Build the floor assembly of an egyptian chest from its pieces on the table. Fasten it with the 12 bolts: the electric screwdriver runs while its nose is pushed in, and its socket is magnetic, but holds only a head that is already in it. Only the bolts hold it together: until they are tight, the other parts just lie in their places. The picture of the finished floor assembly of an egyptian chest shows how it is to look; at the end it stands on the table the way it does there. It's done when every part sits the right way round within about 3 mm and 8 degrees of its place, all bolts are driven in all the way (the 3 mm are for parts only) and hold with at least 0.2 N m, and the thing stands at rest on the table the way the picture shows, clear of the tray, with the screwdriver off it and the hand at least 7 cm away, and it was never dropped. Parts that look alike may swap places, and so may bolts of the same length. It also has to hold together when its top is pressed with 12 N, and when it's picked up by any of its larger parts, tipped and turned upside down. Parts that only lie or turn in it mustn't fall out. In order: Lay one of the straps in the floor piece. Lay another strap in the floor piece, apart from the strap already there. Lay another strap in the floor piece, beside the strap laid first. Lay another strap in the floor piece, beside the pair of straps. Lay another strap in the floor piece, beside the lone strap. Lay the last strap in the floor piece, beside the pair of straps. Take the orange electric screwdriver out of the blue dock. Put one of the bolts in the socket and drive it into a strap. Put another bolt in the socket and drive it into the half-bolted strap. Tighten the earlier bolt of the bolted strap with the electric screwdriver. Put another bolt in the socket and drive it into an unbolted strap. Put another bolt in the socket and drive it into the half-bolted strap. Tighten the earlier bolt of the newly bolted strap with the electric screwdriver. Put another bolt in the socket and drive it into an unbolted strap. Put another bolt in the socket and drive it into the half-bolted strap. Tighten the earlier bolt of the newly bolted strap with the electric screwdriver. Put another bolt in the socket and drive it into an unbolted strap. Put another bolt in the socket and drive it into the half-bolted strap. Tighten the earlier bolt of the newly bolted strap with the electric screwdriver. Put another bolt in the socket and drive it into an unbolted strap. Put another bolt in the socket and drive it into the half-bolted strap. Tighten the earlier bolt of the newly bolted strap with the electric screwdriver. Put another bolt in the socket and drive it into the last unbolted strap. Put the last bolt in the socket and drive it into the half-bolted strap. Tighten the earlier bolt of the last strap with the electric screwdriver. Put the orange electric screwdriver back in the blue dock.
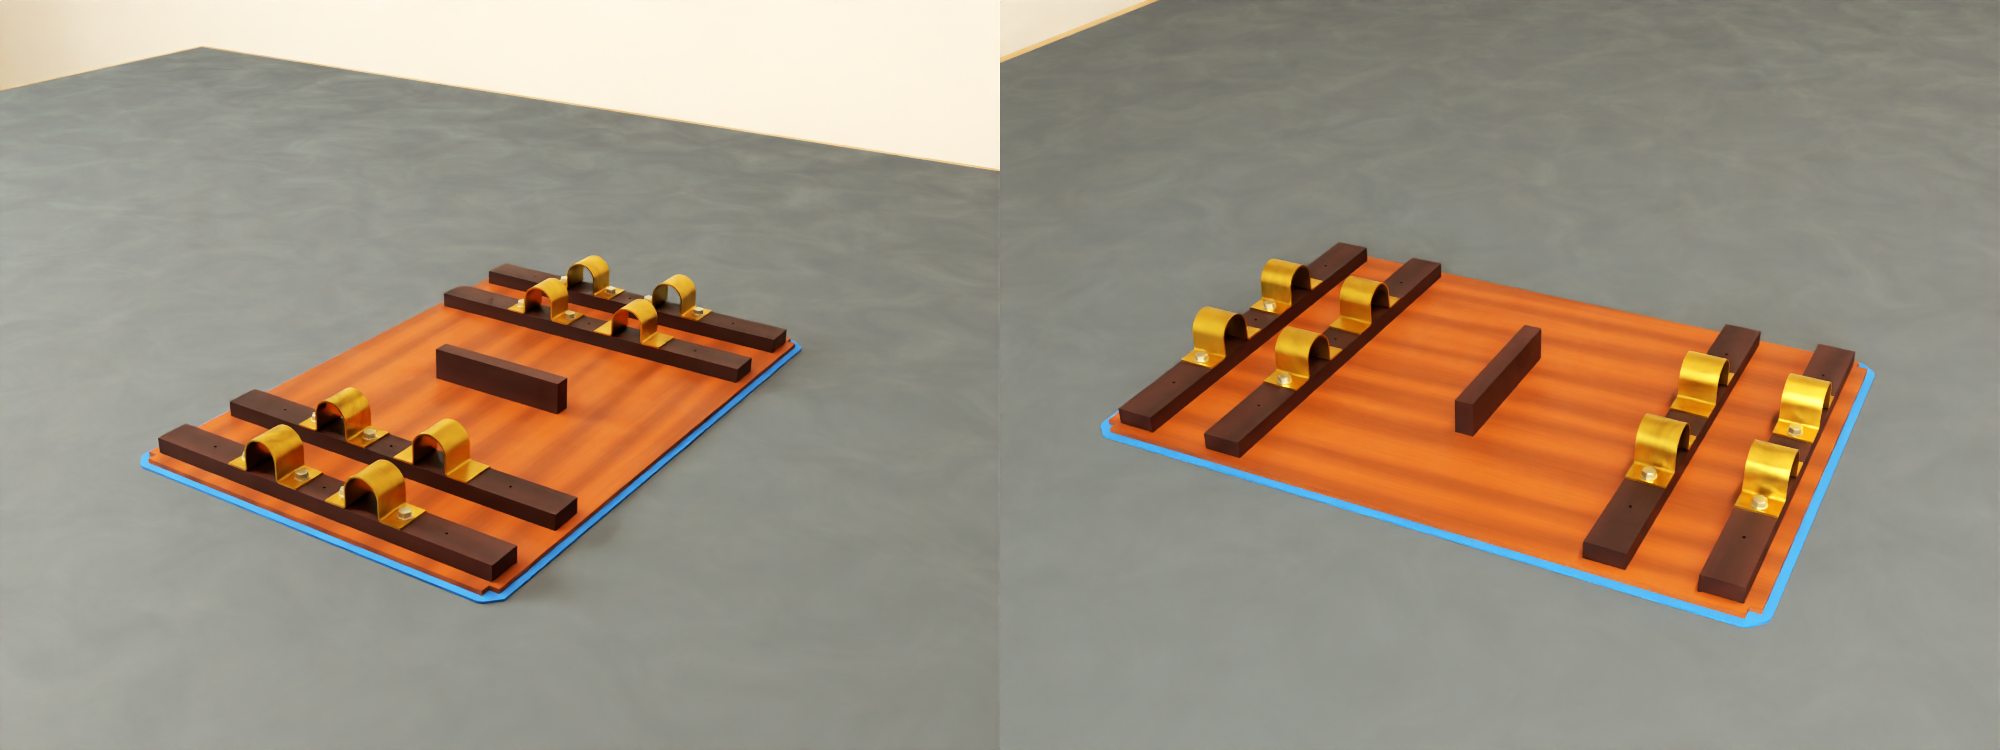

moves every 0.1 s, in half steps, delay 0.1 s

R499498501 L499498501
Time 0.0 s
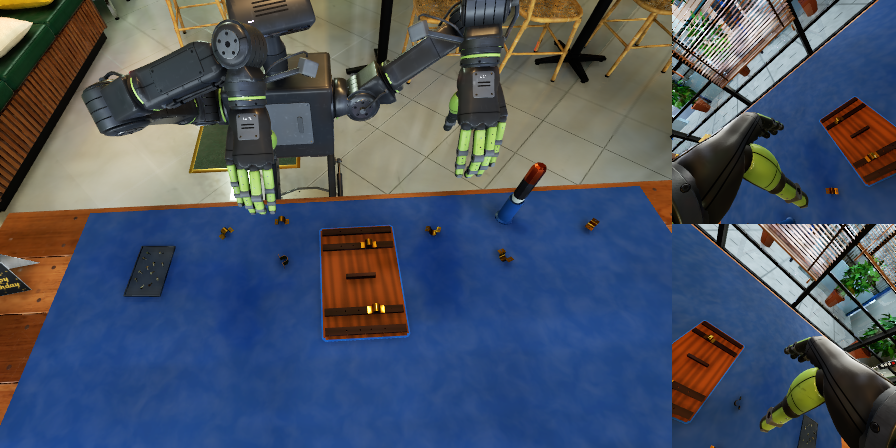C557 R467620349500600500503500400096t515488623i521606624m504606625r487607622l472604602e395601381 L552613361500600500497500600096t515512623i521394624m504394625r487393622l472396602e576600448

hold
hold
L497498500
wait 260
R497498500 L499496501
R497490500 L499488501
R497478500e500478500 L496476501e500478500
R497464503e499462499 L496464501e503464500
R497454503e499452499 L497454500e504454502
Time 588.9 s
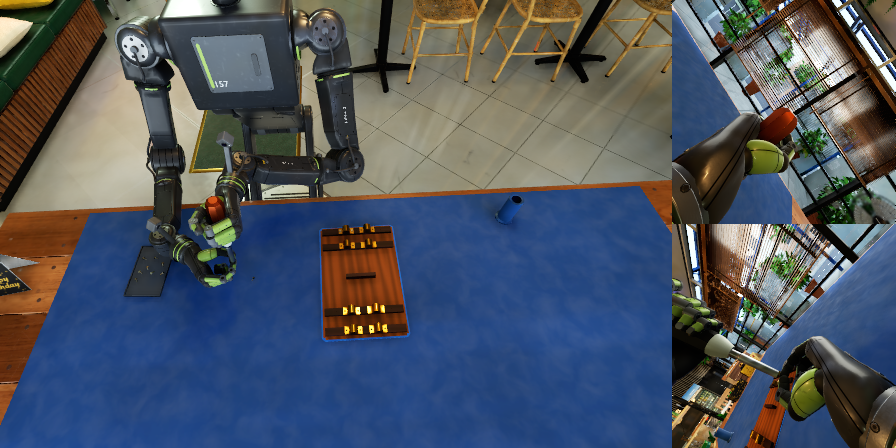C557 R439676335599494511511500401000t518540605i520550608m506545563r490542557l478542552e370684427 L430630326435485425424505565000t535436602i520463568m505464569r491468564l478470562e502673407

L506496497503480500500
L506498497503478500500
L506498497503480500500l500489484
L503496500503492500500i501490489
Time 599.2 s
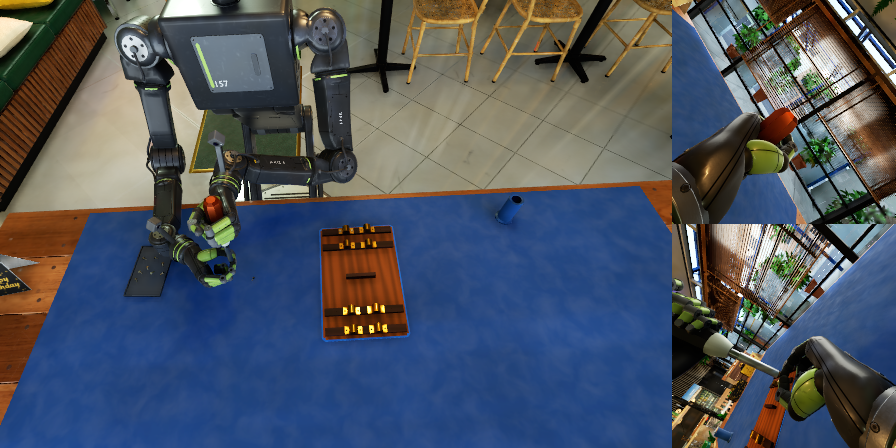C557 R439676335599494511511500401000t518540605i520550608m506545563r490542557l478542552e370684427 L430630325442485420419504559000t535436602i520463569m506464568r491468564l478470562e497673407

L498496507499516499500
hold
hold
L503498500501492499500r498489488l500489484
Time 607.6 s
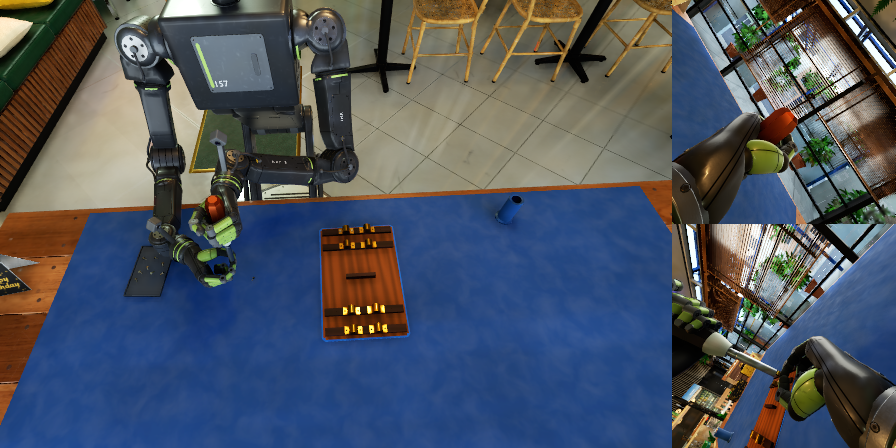C557 R439676335599494511511500401000t518540605i520550608m506545563r490542557l478542552e370684427 L431629325441485420419504559000t535436602i520463569m506464568r491468564l478470562e498672407

L500498503501506499500
L500496503499506499500
L500496506499506499500m500490490
hold
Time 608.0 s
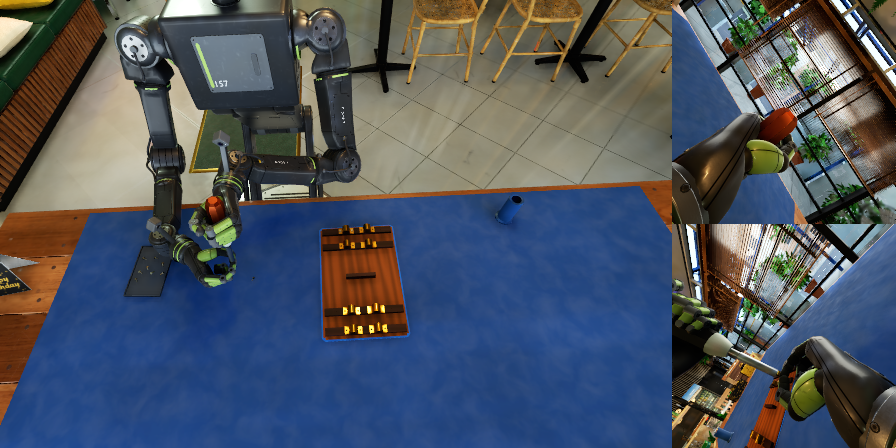C557 R439676335599494511511500401000t518540605i520550608m506545563r490542557l478542552e370684427 L431629325439485422421504561000t535436602i520463569m506464568r491468564l478470562e500672407

L500498506
hold
L499496501503496500500
L500496500503492500500
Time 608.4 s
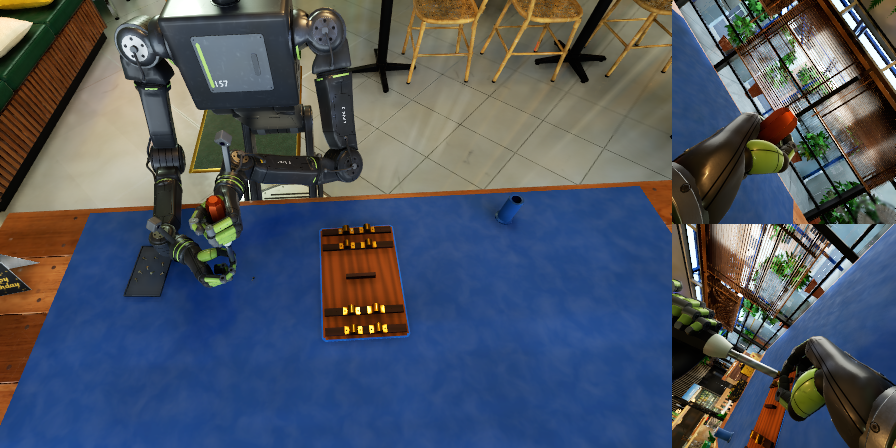C557 R439675335599494511511500401000t518540605i520550608m506545563r490542557l478542552e370684427 L430630325437485423422504563000t535436602i520463569m506464568r491468564l478470562e501672407

L501496499501492499500
L503498497501492499500l499490485
L504498496501492501500r498489488
L504498499501494501500
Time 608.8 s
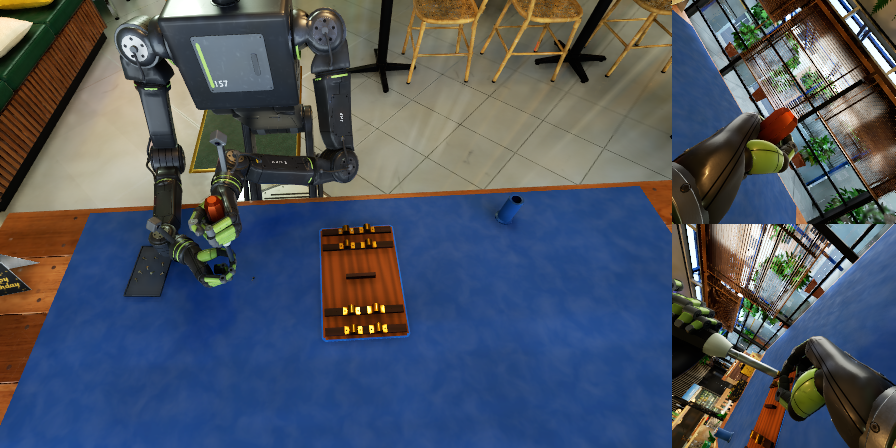C557 R439676335599494511511500401000t518540605i520550608m506545563r490542557l478542552e370684427 L431630325442486420419504558000t535436602i520463569m506464568r491468564l478470562e498673407

L504496502501494499500
L504496502501494499500
L504496502
L503498503
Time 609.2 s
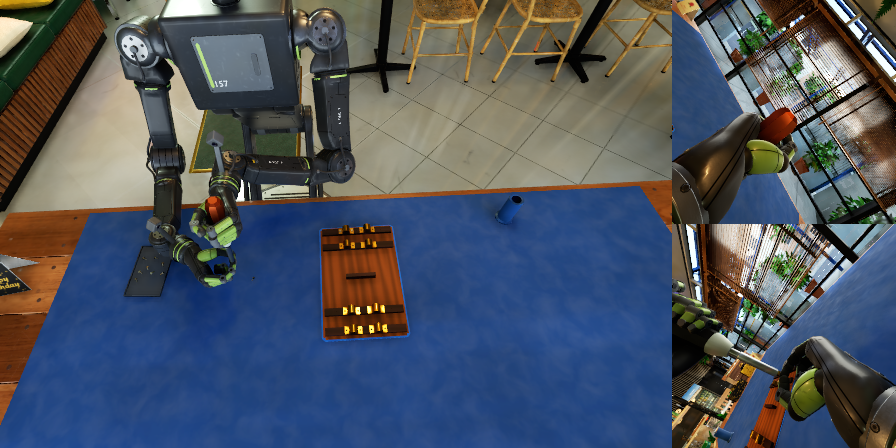C557 R439675335599494511511500401000t518540605i520550608m506545563r490542557l478542552e370684427 L432630324446486417416503554000t535436602i520463569m506464568r491468564l478470562e495673407

L500498506501502499500
L497496506501504499500i501490488
L497496506500506500500m499490490l500490484
L497496503500508500500
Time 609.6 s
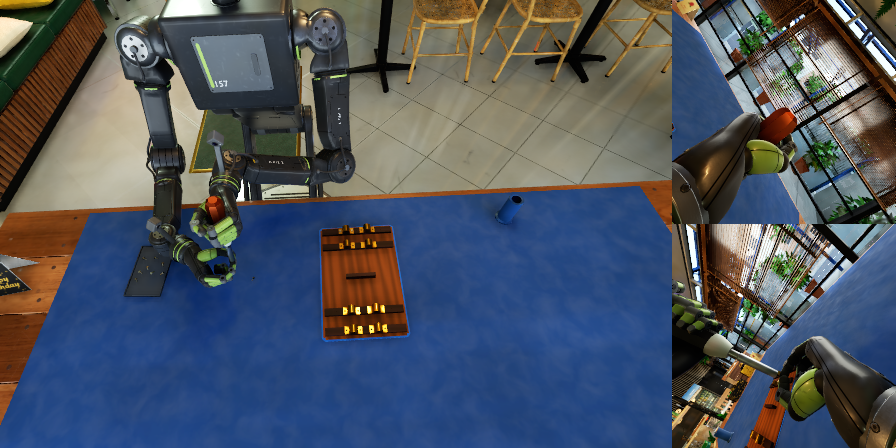C557 R439676335599494511511500401000t518540605i520550608m506545563r490542557l478542552e370684427 L431630324445486418417503555000t535436602i520463569m506464568r491468564l478470562e496673407

L497496503499510499500r499488488e517496495
L497496506499512499500
L498498507499514499500
L500498506501510499500
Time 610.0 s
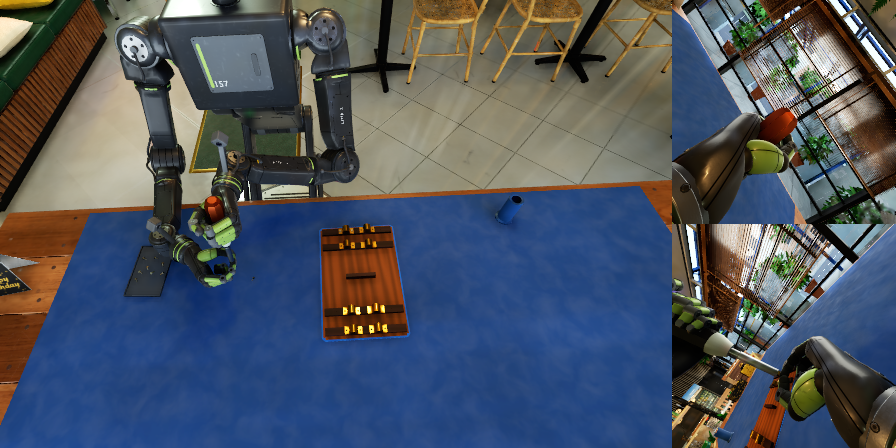C557 R439676335599494511511500401000t518540605i520550608m506545563r490542557l478542552e370684427 L430630325439485422421504561000t535436602i520463568m505464568r491468564l478470562e499673407

L503496503501502499500
L503496500501490499500
L506498497503480500500e470500495
L507498496504478502500
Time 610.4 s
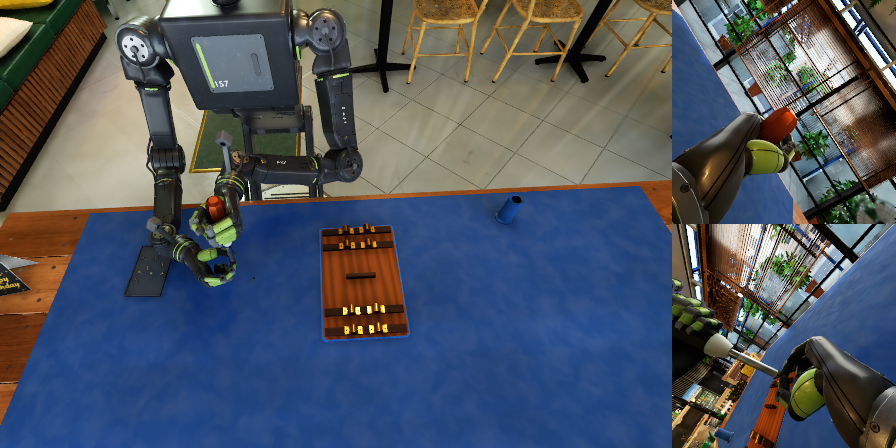C557 R439675335599494511511500401000t518540605i520550608m506545563r490542557l478542552e370684427 L431630325440485422420504560000t535436602i520463568m505464568r491468564l478470562e498673407

L506498494503480500500m500490490
L503498500501492499500
L500496503500506500500i501490489
L497494506500512500500
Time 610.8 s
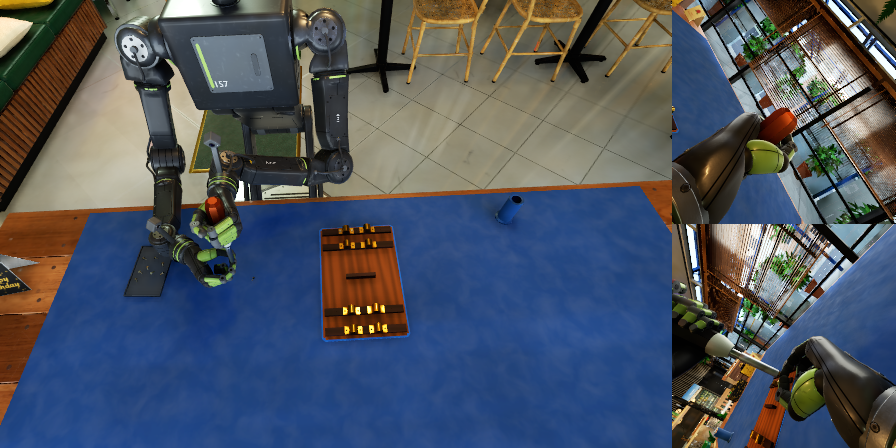C557 R439676335599494511511500401000t518540605i520550608m506545563r490542557l478542552e370684427 L432630324447486416415503553000t535436602i520463568m505464568r491468564l478470562e495673407

L497494506499512499500
L500492506
L501490504i502490489
L503486503
